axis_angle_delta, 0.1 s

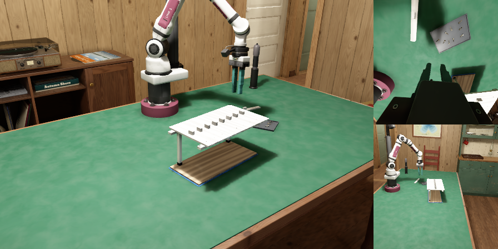R 293 194 141, 9 -9 -99, 100 -2 9, 24. Camera 1231 -710 570, -75 52 -41, 57 82 0

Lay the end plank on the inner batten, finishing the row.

position: -2.6 4.5 -2.6; rotation: 0.74 0.47 -0.48 4.2
